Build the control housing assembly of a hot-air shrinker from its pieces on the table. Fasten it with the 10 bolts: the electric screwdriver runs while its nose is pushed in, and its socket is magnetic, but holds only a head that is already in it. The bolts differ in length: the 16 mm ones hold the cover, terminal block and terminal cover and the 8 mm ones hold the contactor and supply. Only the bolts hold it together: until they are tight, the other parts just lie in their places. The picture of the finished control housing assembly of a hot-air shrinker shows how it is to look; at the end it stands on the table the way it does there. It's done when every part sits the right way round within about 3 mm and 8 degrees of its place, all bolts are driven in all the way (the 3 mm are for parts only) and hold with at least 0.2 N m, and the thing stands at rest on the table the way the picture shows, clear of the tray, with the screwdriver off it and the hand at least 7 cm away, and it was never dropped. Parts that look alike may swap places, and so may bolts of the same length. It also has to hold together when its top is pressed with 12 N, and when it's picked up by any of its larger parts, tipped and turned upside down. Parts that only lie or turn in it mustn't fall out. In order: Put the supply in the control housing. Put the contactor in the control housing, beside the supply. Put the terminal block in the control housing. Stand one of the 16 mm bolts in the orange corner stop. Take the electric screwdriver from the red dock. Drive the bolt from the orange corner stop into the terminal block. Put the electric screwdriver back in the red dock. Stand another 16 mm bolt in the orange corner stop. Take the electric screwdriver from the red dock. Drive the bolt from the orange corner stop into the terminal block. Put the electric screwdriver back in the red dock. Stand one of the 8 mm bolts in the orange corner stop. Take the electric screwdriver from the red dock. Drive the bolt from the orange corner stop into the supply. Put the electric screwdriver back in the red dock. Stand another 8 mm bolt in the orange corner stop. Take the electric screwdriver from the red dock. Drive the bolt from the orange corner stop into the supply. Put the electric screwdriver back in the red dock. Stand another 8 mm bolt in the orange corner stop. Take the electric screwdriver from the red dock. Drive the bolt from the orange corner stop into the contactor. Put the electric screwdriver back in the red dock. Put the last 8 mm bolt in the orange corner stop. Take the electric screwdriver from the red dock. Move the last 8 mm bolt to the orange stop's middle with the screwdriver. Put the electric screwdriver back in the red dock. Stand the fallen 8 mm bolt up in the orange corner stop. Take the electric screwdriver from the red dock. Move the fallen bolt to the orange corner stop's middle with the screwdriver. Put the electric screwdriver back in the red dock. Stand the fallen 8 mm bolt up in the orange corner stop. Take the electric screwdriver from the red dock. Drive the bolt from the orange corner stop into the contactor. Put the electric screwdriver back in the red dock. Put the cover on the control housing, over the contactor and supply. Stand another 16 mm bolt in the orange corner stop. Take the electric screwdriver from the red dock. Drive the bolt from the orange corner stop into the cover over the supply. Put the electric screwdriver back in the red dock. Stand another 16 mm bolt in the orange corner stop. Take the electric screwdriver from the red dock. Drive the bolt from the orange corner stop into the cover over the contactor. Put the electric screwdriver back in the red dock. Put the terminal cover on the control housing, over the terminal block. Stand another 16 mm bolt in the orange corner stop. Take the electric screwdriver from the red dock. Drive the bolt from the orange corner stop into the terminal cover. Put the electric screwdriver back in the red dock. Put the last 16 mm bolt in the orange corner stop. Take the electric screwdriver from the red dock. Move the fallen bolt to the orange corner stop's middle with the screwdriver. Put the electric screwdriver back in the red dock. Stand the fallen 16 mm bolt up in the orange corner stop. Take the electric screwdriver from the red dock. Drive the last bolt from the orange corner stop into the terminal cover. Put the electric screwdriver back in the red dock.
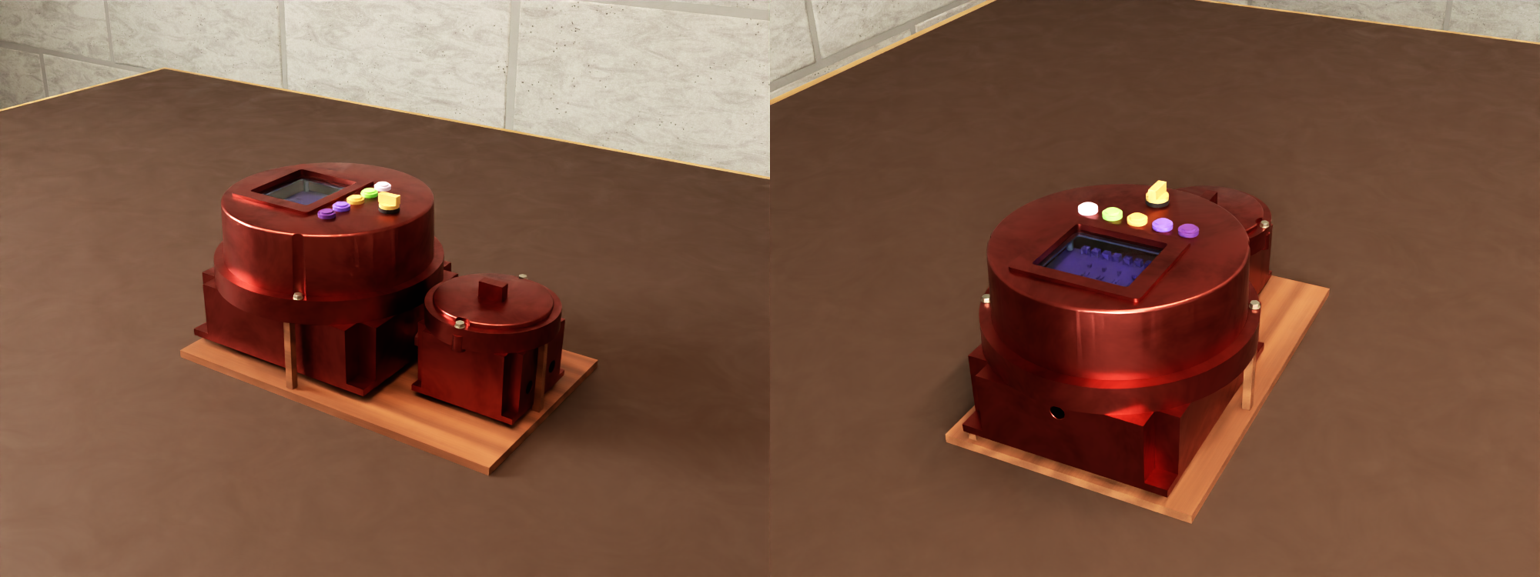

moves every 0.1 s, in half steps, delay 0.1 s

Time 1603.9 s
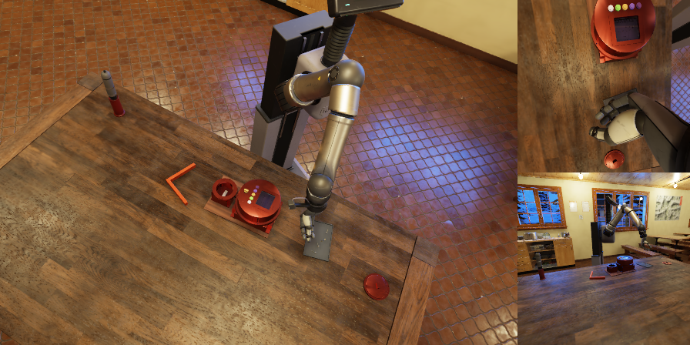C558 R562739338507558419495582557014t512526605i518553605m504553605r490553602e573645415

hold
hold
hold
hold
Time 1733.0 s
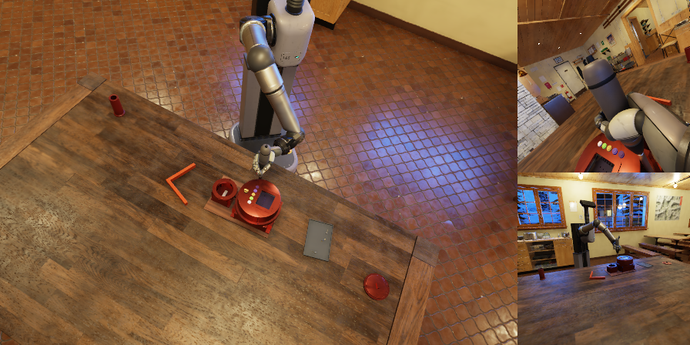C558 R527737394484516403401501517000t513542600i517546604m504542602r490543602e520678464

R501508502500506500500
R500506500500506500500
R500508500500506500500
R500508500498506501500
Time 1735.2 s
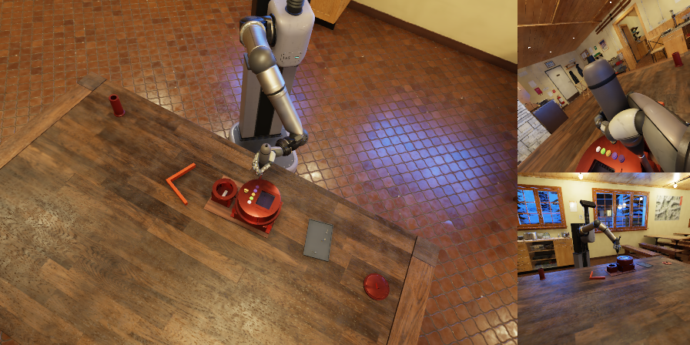C558 R526736394475517405403500525000t513542600i517545604m504542602r490543602e522679464

R502464515
R500466519
R501476513
hold
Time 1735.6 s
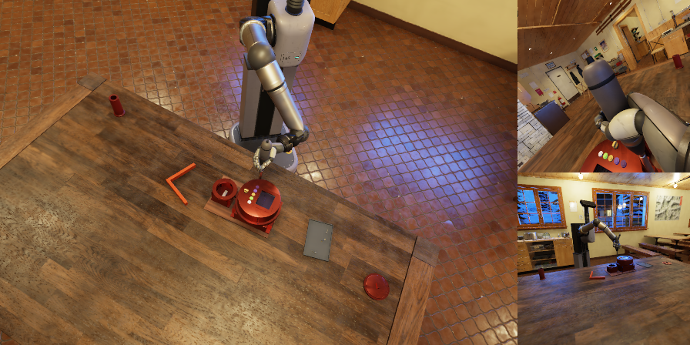C558 R526732396475516404403500525000t513542601i517545604m504542602r490543602e521675465

R502496503500502500500
hold
hold
hold
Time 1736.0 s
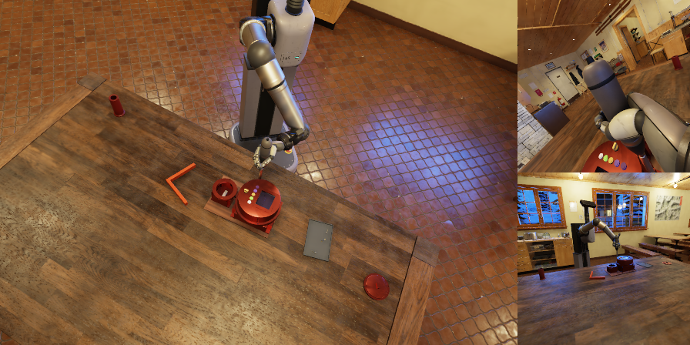C558 R526731396475516405403500526000t513542601i517545604m504542602r490543602e520674465

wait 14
Rr500499500
hold
hold
Rr501500500
hold
hold
Rr500498499
Rr500497499
hold
Rr500498499
Rr500500499
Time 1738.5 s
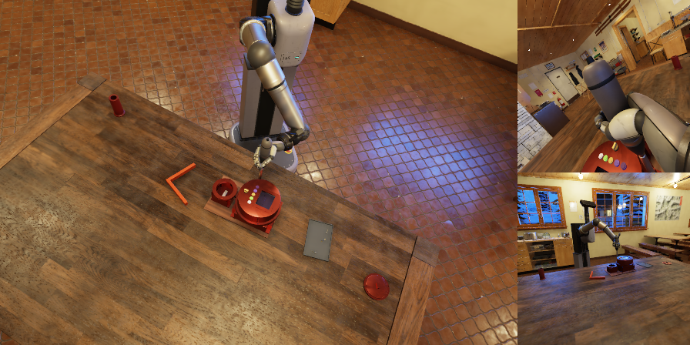C558 R526731396474515405403500526000t513542601i517545604m504542602r490542602e521675465

hold
Rr500499500
Rr500499500
hold
Rr500498500
hold
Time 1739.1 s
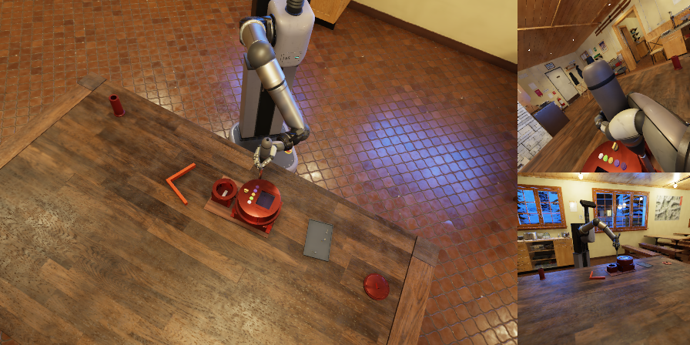C558 R526731396474515405403500526000t513542601i517545604m504542602r490543602e521675465

Rr500499500
Rr500501500
hold
Rr500499500
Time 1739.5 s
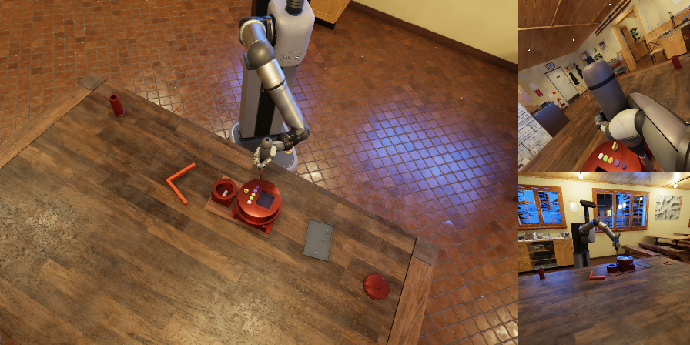C558 R526731396474515405403500526000t513542601i517545604m504542602r490543602e521675465

Rr501497499
hold
Rr500499500
hold
hold
Rr500500499
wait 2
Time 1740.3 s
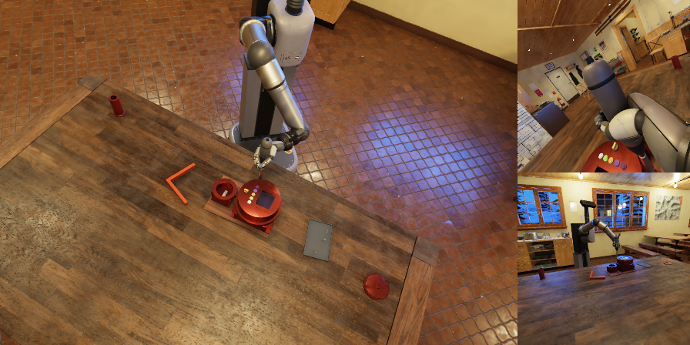C558 R526731396474515405403500526000t513542601i517545604m504542602r490543603e521675465

Rr500498499
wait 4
Rr501499500
hold
hold
hold
Rr499500500
hold
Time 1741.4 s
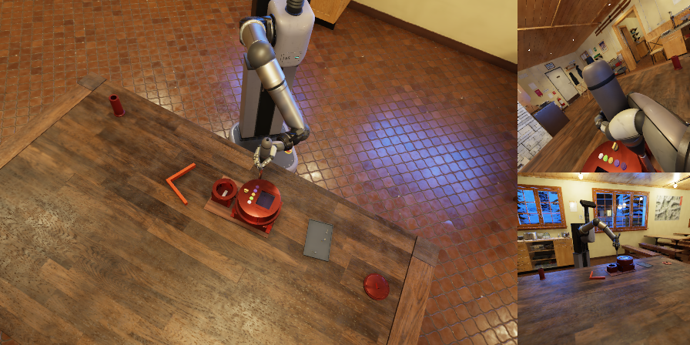C558 R526731396474515405403500526000t513542601i517545604m504542602r490543602e521675465

hold
Rr501499500
Rr501498500
hold
Rr500499500
Rr500501500
hold
Rr500499500
Rr500497499
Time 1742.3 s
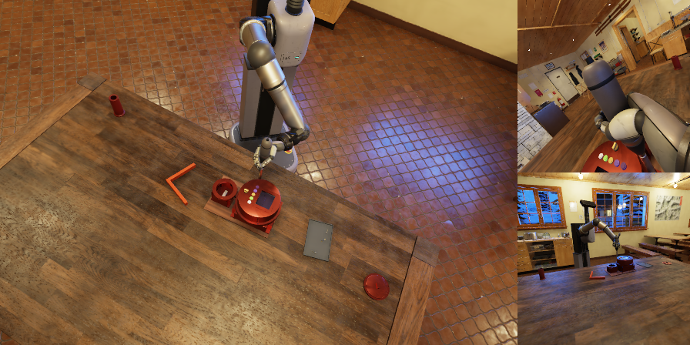C558 R526731396474515405403500526000t513542601i517545604m504542602r490544602e521675465

hold
Rr500499500
hold
Rr500501500
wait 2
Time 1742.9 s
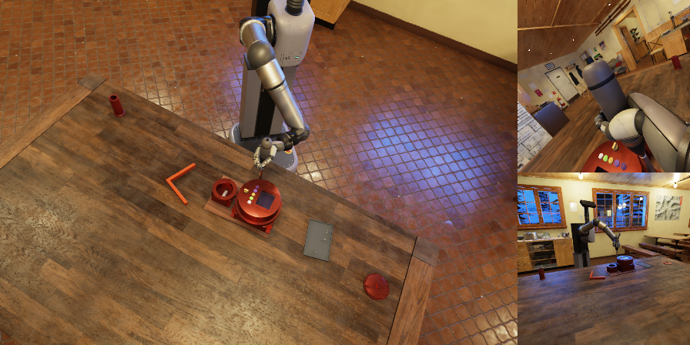C558 R526731396474515405403500526000t513542601i517545604m504542602r490543603e521675465

Rr500497499
hold
hold
Rr501500500
Rr500501501
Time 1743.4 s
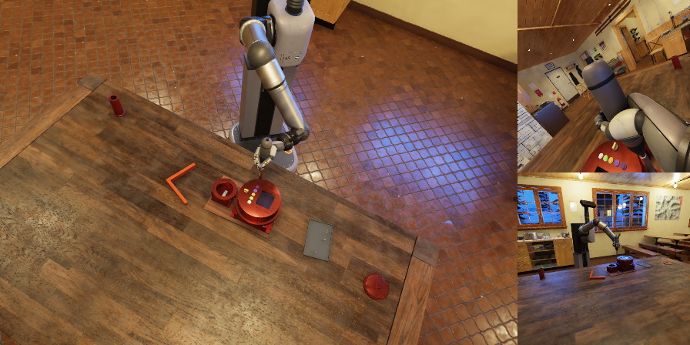C558 R526731396474515405403500526000t513542601i517545604m504542602r489542602e521675465

hold
Rr500499500
Rr500499500
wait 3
Rr500500499
hold
Rr500499499
Rr501497499
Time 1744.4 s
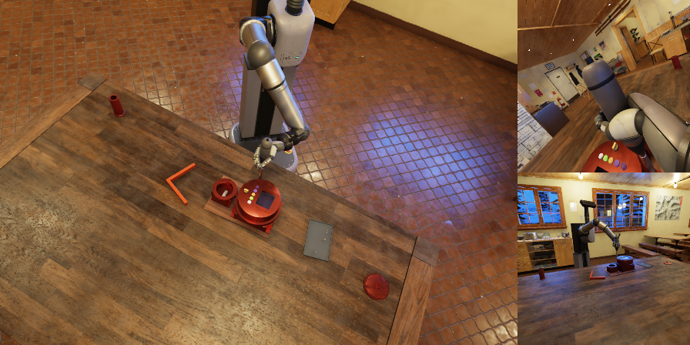C558 R526731396474515405403500526000t513542601i517545604m504542602r489544602e521675465

hold
hold
Rr500499500
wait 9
Rr500499500
hold
Rr500499500
Rr500501500
hold
Rr500499500
Rr500497499
hold
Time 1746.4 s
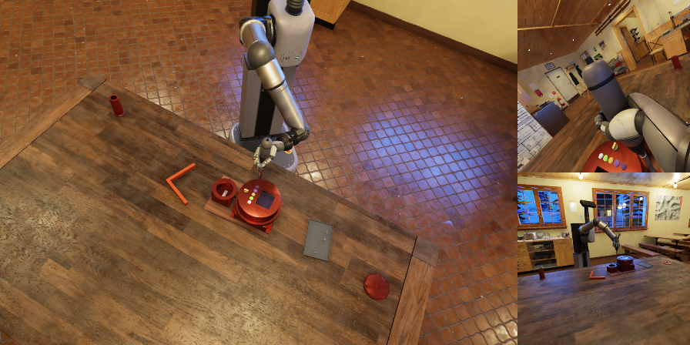C558 R526731396474515405403500526000t513542601i517545604m504542602r490544603e521675465

Rr500499500
Rr500501500
hold
hold
Rr501497499
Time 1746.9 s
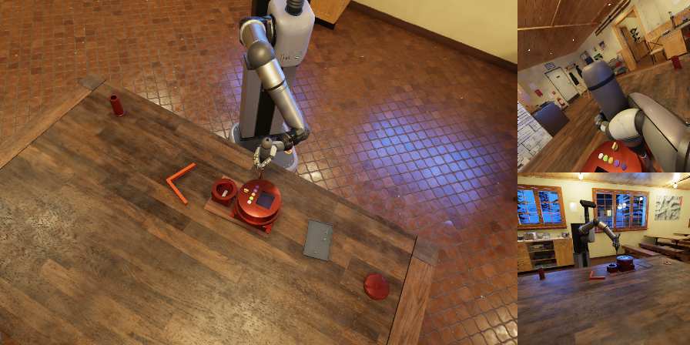C558 R526731396474515405403500526000t513542601i517545604m504542602r490543602e521675465

hold
hold
Ri499478487r500499500
hold
hold
Rr499500500
hold
hold
Rr501499500
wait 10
Rr500498499
hold
hold
hold
hold
hold
hold
hold
hold
Rt509516492
hold
hold
hold
hold
R501496506497500499500t508513494i498481489m500499499
R501496516490500499500t507510496i498484492m500500499r500499500
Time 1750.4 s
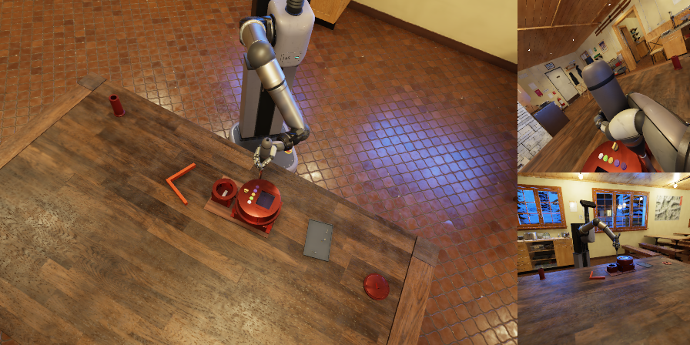C558 R526731396474515405403500526000t513542600i518544603m504542602r490543602e521675465

R500498526478500499500t506507497i498487493m500501500
R501500535468500498500t506506498i498488494r500499500
R502504537467500499500t505505499i497489495m500501501r500500499e518514498
R501508528474500500500t504505499i496491496e523512500
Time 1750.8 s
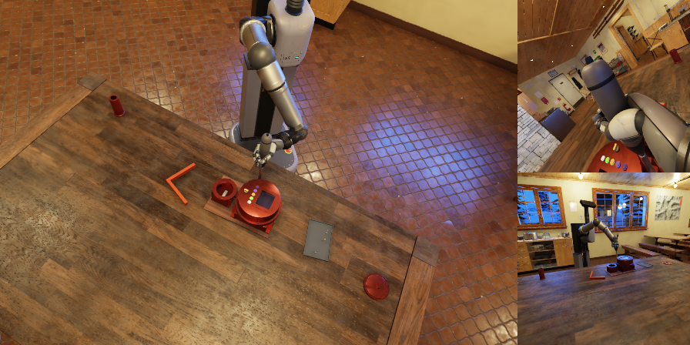C558 R526731400475502403403505525000t513541601i519544603m504543602r490543603e521676465

R501510516486500500500i499490496
R501512506i498491496m500501500e523508500
R501512502t504506498r500500501
R501506502500500500500i500491496r500501501
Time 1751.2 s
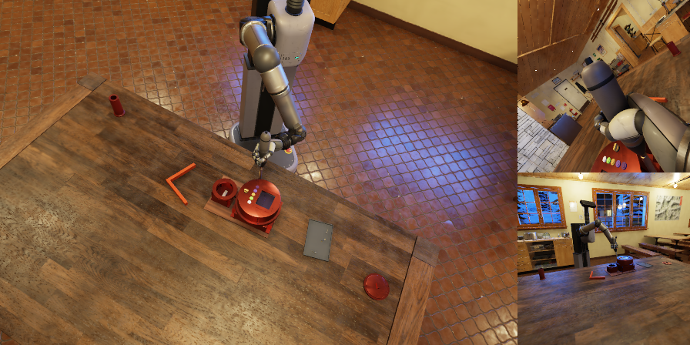C558 R526733402475493404403507525000t513539602i517546604m504544603r490543602e525678465

R501500502
Rt505505498r500499500
Rr500498499
hold
hold
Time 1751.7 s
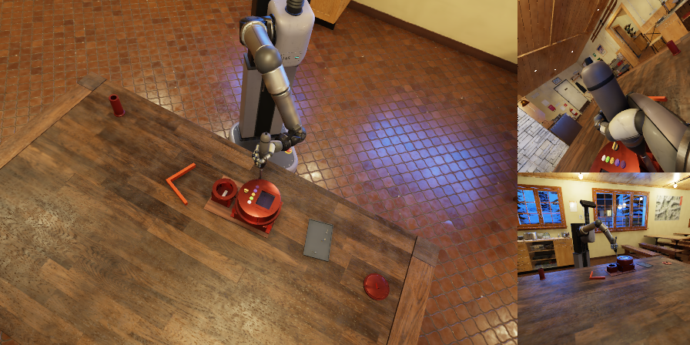C558 R526734402475492404403507525000t513540601i518545604m504544603r489544602e526678465

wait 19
Rt505506499
hold
Rt505506498
Ri499492497
R501496502500500500500
R499496503497500499500
hold
R499496506
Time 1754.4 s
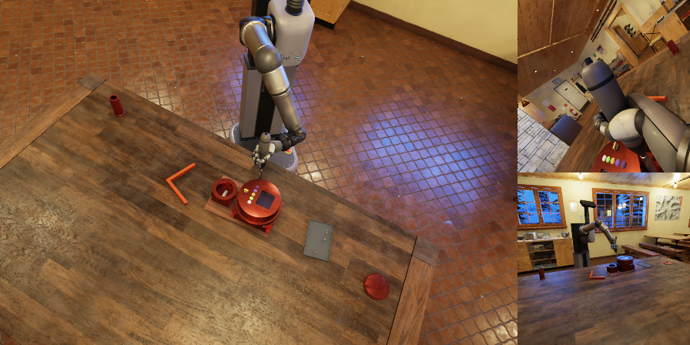C558 R526734402475491404403507525000t514540601i518546604m504545603r489543602e526679465

R500496504
hold
hold
hold
hold
hold
hold
hold
Rt505506498
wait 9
R500498504
R500500504
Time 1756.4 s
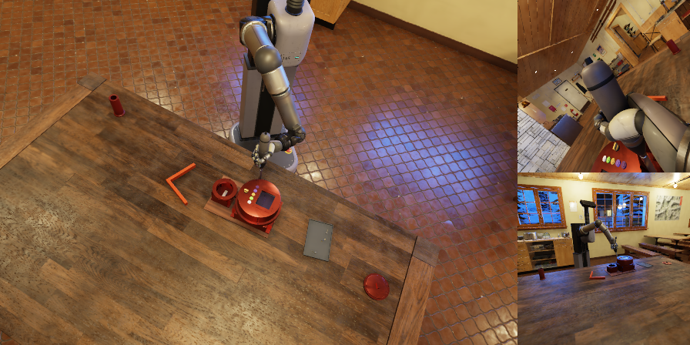C558 R526734402475491404403507525000t514540601i518546604m504545603r489543602e526679465

R500502504
hold
R501500502
R503500501
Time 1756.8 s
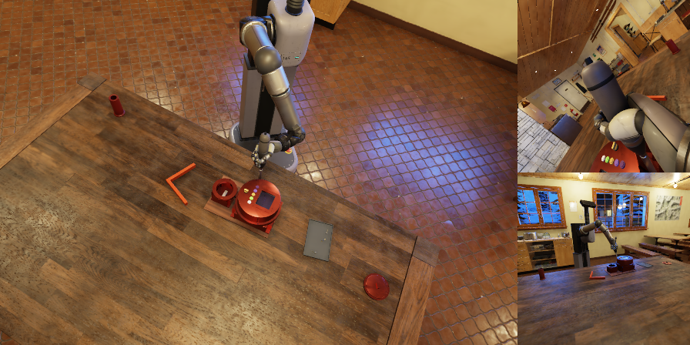C558 R525734403475491404403507525000t514540601i518546604m504545603r489543602e526679464

R504502502
R502502503
R501496502
hold
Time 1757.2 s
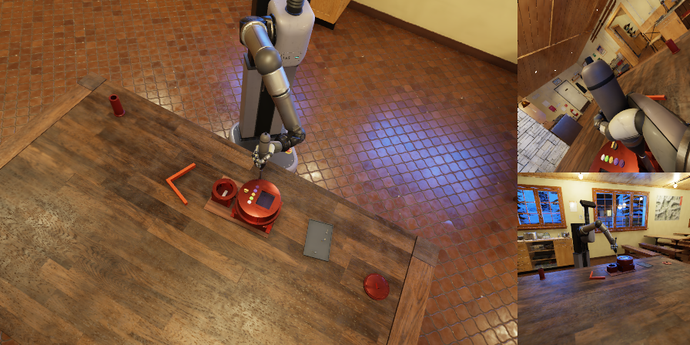C558 R526735403475491404403507525000t514540601i518546604m504545603r489543602e527680464

hold
hold
hold
hold
hold
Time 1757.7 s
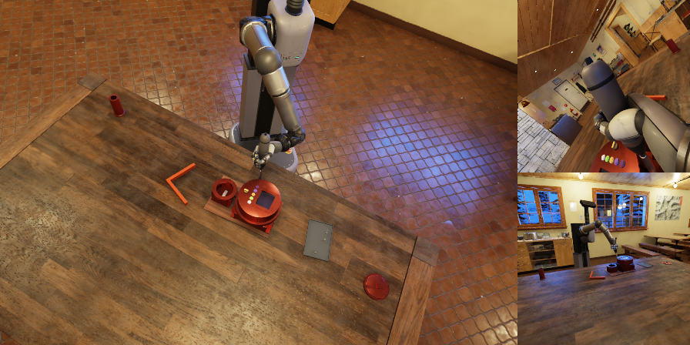C558 R526735402475491404403507525000t514540601i518546604m504545603r489543602e527680464

hold
R502498503
R502500503e508500502
hold
R501496502
R501496502
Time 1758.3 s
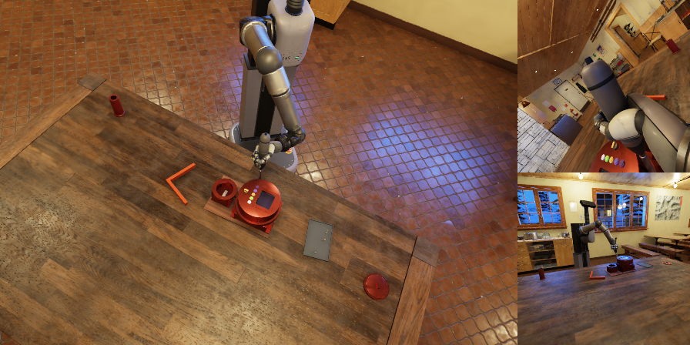C558 R526735402475491404403507525000t514540601i518546604m504545603r489543602e527680465

hold
hold
hold
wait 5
R502496499503500501500
